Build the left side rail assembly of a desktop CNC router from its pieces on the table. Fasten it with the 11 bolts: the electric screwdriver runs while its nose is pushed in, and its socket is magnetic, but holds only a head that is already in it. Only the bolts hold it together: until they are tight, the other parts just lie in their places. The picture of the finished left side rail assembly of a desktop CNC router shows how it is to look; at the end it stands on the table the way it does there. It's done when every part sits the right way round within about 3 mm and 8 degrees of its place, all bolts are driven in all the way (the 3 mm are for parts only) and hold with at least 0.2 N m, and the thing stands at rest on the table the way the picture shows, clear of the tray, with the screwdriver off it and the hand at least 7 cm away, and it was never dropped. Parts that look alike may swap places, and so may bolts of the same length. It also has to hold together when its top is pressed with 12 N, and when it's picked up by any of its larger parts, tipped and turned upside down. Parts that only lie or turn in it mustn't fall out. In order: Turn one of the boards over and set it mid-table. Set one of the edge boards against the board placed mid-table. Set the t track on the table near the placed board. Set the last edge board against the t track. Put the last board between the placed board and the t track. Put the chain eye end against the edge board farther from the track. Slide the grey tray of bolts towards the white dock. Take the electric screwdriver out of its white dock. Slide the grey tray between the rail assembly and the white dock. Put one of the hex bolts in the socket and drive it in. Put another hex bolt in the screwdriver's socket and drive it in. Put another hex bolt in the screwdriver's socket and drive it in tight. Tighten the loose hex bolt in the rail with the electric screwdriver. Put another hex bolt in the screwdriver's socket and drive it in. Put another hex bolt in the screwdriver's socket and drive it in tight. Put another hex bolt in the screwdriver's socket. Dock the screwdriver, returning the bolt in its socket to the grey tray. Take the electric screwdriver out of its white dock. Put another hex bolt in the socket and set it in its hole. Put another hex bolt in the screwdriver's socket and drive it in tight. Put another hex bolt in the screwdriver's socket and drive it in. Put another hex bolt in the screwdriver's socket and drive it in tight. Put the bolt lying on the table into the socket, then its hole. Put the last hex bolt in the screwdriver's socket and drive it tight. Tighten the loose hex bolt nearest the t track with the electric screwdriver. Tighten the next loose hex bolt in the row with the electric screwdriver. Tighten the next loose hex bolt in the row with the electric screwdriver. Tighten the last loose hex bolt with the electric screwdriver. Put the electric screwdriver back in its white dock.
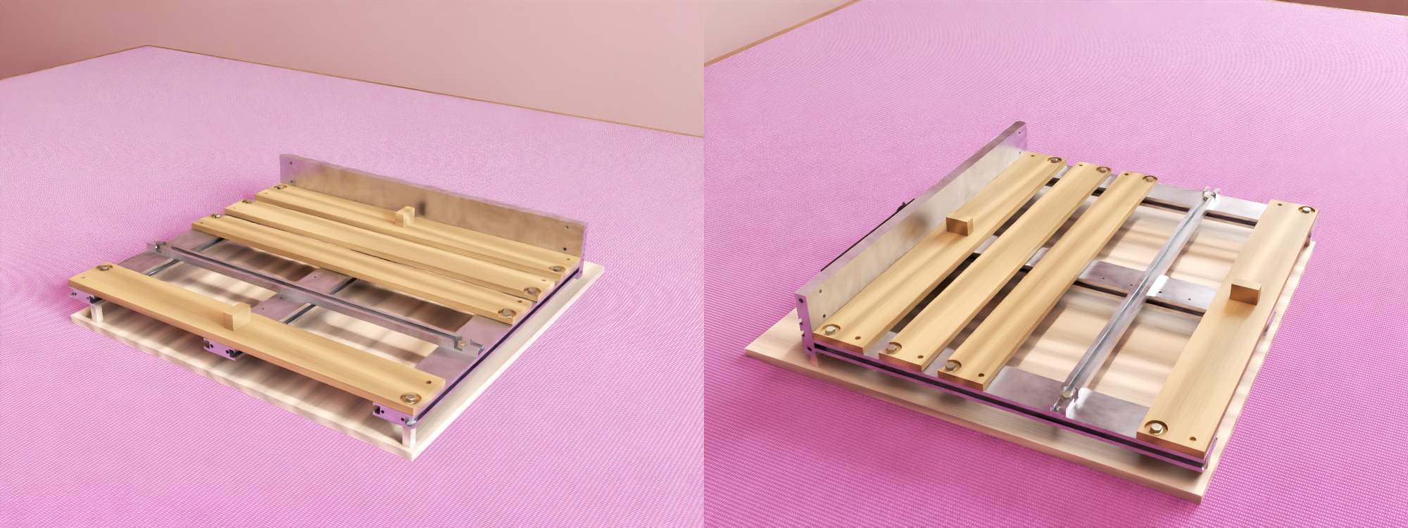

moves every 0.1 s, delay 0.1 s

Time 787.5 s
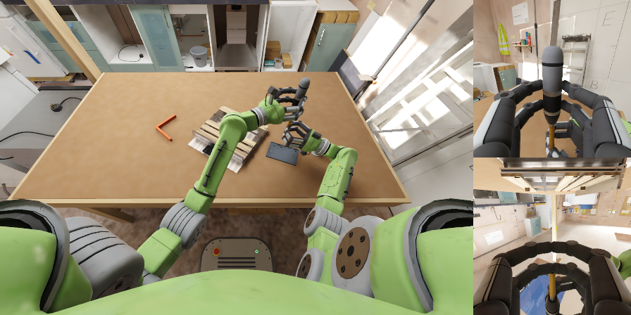C558 R549627366415489552447499415000t518494629i518505629m482507630r482493630e563625269 L549591364587500549549502413023t519520645i518481646m482481646r482520646e463618270 E500558

L500505498i501543473m501542475r501456472
L501505498i501543473m501542475r501456472
L501505499i501543473m501542475
L500505500i501543473m501543475r501456473
L499504500i501543473m501542475r501456473
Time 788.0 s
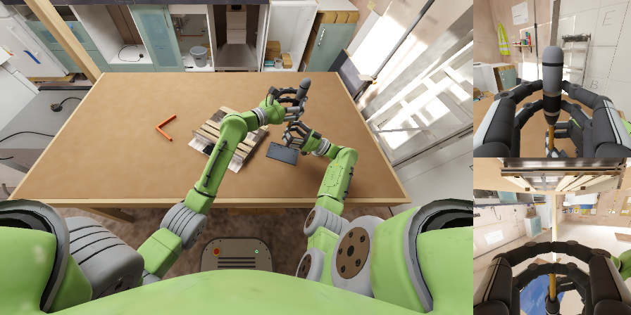C558 R550627366416489552447499415000t518494629i518505629m482507630r482493630e563625269 L549591364587500549549502413023t519520645i518481646m482481646r482520645e463618270 E500558

L499503499i501543473m501542475r501456473
L499501499i501543473m501542475r501456473
L499500499i501543473m501542475r501456473
L499500499i501543473m501542475r501456473
Li501543473m501542475r501456473
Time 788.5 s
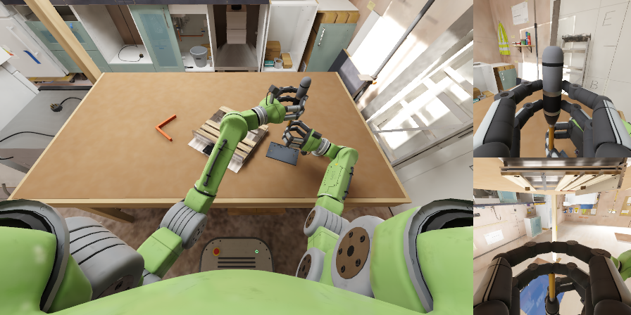C558 R550626366416489552447500415000t518494629i518505629m482507630r482493630e563625269 L549590364587501549549502413023t519520645i518481646m482481646r482520646e463617270 E500558

R499499499 Li501543473m501542475r501456473
Li501543473m501542475r501456473
Li501543473m501542475r501456473
Li501543473m501542475r501456473
Rt500506496i500490494 Li501543473m501542475r501456473
Rt500504498i500493496m500492495r500509495 Li501543473m501543475r501456473
Rt500503498i500494497m500493496r500507496 Li501543473m501543475r501456473
R499499499i500495497m500494496r500506496 Li501543473m501543475r501456473
R499501498t500503498i500496497m500495497r500505497 Li501543473m501543475r501456473
R499505498t500502499i500496498 Li501543473m501543474r501456473
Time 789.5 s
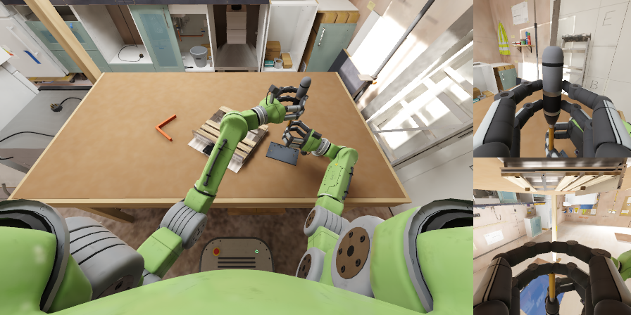C558 R550627366415489552447500415000t518494630i518505630m482507630r482493630e563625269 L549591364587501549549502413023t519520645i518481646m482481646r482520646e463617270 E500558

R499509498i500496498m500496498r500504498 Li501543473m501542474r501456473
R499512499i500497498 Li501543473m501543474r501456473
R499515500m500497498 Li501543473m501543474r501456473
R499511500i500497498 Li501543473m501543474r501456473
Li501543473m501543474r501456473
